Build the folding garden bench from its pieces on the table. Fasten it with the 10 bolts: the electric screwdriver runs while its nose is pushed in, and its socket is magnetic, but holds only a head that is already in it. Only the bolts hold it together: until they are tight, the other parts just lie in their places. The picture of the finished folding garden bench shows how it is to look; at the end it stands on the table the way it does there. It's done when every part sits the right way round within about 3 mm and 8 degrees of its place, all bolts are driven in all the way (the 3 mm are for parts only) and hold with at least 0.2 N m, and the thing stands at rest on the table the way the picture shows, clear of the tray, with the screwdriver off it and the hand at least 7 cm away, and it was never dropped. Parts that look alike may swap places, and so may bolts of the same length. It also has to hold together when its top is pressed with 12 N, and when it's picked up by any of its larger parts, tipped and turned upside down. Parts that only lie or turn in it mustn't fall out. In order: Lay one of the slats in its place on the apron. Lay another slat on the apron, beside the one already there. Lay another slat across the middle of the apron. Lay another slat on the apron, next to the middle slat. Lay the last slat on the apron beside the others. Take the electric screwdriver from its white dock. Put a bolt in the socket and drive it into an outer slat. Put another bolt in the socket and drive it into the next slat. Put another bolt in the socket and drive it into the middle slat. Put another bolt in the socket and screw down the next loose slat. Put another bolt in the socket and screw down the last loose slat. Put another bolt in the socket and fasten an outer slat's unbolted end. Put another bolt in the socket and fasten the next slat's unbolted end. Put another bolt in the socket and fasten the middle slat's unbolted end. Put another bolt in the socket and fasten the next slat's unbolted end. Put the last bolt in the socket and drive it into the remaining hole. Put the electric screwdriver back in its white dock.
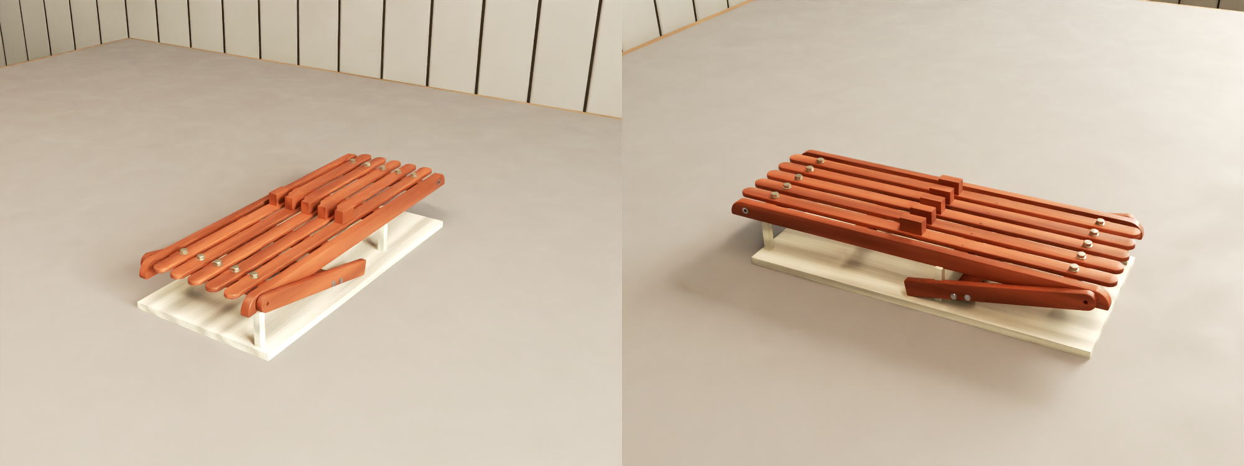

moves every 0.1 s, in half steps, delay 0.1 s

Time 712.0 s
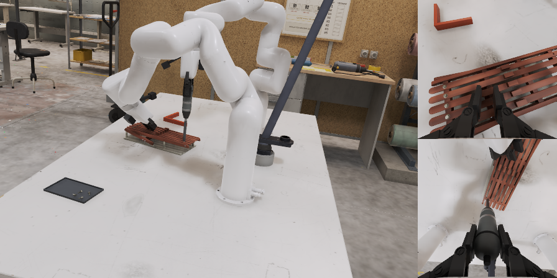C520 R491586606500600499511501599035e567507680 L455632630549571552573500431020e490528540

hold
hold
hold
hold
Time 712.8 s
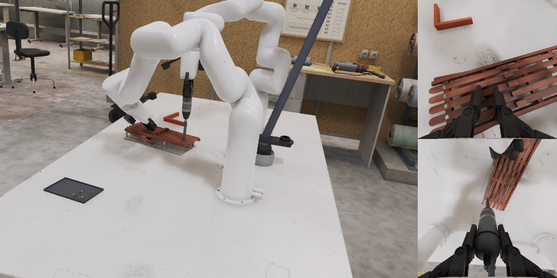C520 R491586606501600499511501599035e566507680 L455632630549571552573500431020e490528540

hold
hold
hold
hold
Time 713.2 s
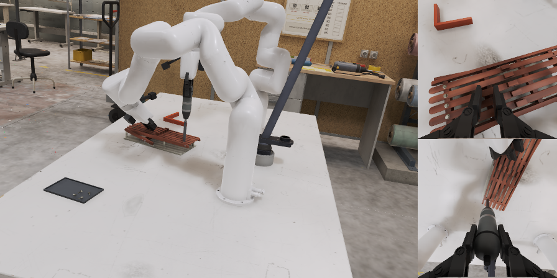C520 R491587606501600499511501599035e566507680 L455632630549571552573500431020e490528540

R500510502
hold
hold
R500508500
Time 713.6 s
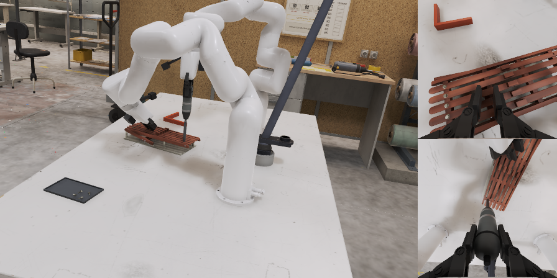C520 R491587606500600499511501599035e567507680 L455632630549571552573500431020e490528540

hold
hold
R500510500
hold
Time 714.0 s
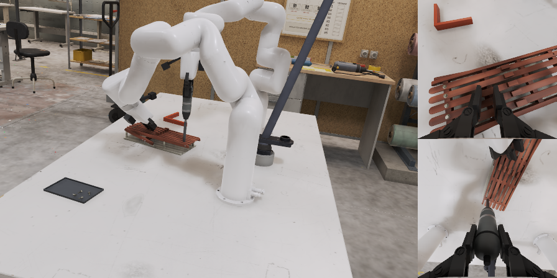C520 R491587606500600499511501599035e566507680 L455632630549571552573500431020e490528540

hold
hold
hold
hold
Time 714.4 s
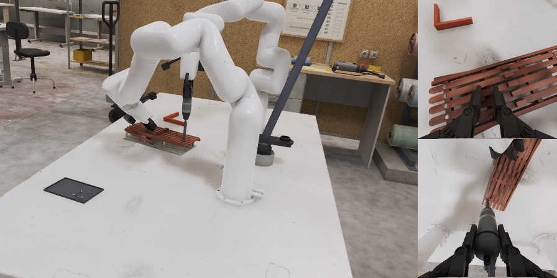C520 R491587606500600499511501599035e566507680 L455632630549571552573500431020e490528540

hold
hold
hold
hold
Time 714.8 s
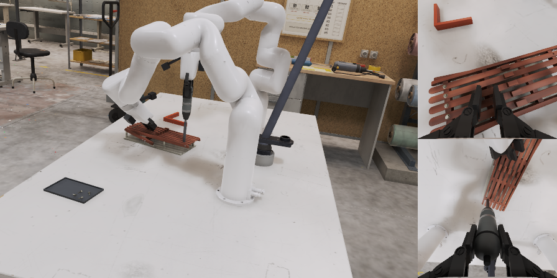C520 R491587606500600499511501599035e566507680 L455632630549571552573500431020e490528540

R500500500
R500492502
hold
R500498500
hold
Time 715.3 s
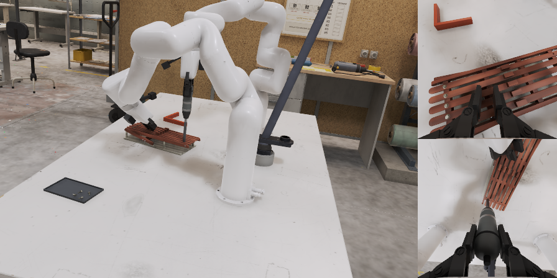C520 R491586606500600498511502599035e567507681 L455632630549571552573500431020e490528540

hold
hold
R500498500
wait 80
R500494500
R500488500
R500484500 L503510495
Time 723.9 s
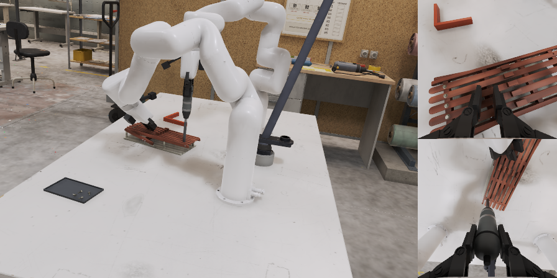C520 R492586606500600498511502599035e567507681 L455632630549571552573500431020e490528540

R500480500 L503506495
R498480500 L501494494
R496470499496500501500 L496476488496500503500
R489454495488500502500 L483458478495498507500
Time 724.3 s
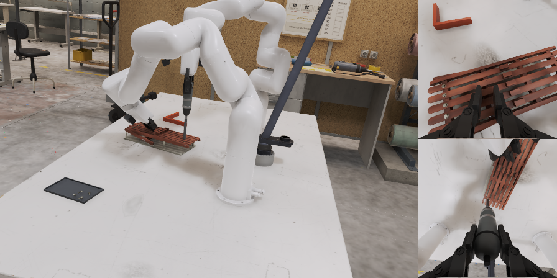C520 R491581606500600498511502599035e567507681 L455630629548571551573499432020e492526539

R481446493480500503500 L469446466491498509490
R470444486472500504500 L457456439485496512500
R461448481466500503500 L449464424482494515500
R452450476462500503500 L449476408480494517500
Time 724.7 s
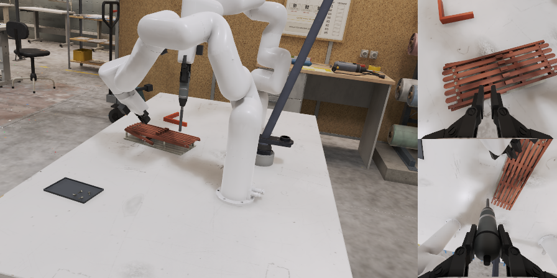C520 R486571603499598479510521597035e569507684 L447620617540580545575500434010e499520536

R446454475460502505500 L452486400480494517500
R447462469460500505500 L456490399480494517500
R447466467460500505500 L456494399480494515500
R449476467464500505500 L460500398480494515500
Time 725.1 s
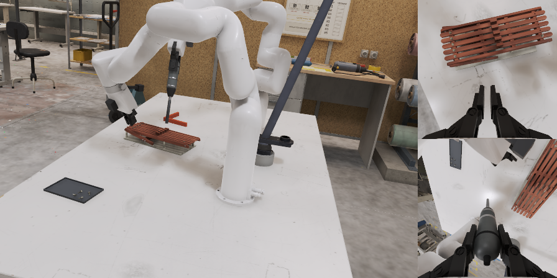C520 R475562596496588452509548587035e567507683 L437618596528590535578500438010e506515532

R453486464466502505500 L461504394478494515500
R465498466474500503500 L461504392478494515500
R476506475482500502500 L464506396480494515500
R490508483490500501500 L465508392478494515500
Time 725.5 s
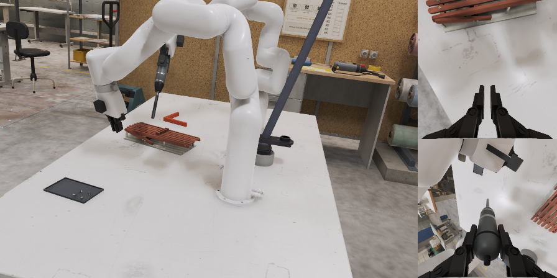C520 R466561589494577436508564576035e563508680 L428619571515597520581500442010e510513529

R497508490 L469510387478492515500
L471512393478494515500
R500500498498500500500 L473514391478494515500
L477516390478494515500
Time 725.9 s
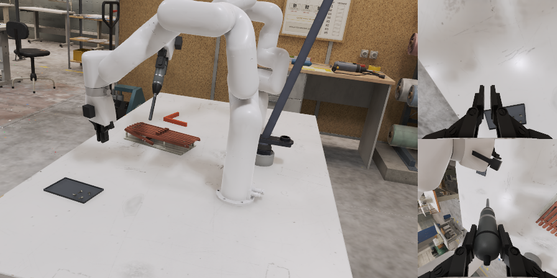C520 R466562588493576436508565576035e562508680 L423622550505600507584500445010e513512527

L477516388478492515500
L481520390476494515500
L485524389476494513500
L490530394478494513500
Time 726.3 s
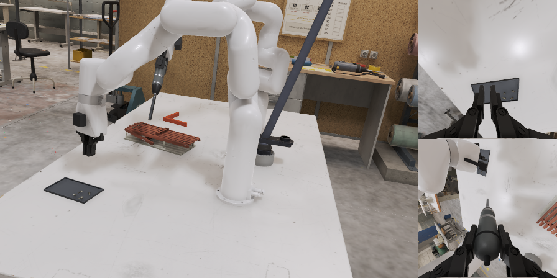C520 R466562588493576436508565576035e562508680 L419625527495599491586500449010e513512525

L494536396478492513500
L500544411478494513500
L502548427481496511500
L505548451487496508500
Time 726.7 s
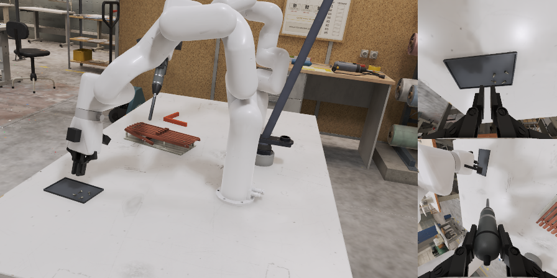C520 R466562588493576436508565576035e562508680 L418634507487596476588500453010e509513523

L504542467491498505500
L502528488494500503500
L502516498
L498506498
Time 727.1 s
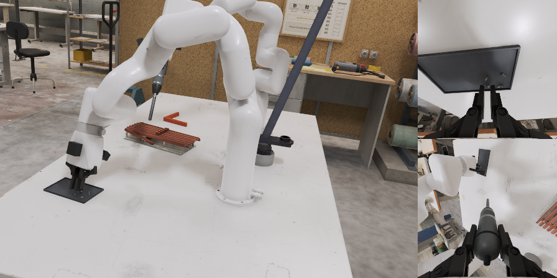C520 R466562588493576436508565576035e562508680 L419640503485595471589500454010e505515523

L500504502
hold
hold
L500500500
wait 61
L500500502500502500500
L501500504500504500500
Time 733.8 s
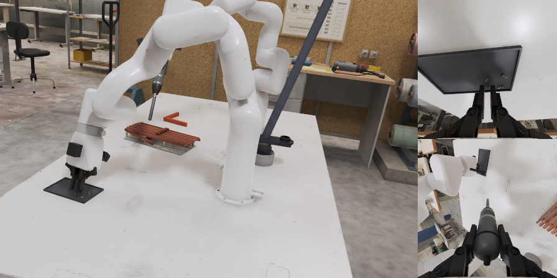C520 R466562588493576436508565576035e562508680 L419641503485595471589500454010e505516523

L501502504500506500500
L499502504500506500500
L498502502500504500500
L500504502
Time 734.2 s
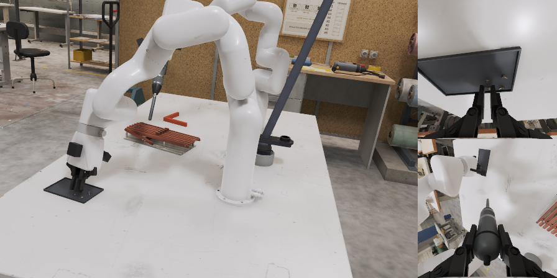C520 R466562588493576436508565576035e562508680 L419641504484595472587500451010e505516523

L500506500
L500506500
L498506500
L500506500
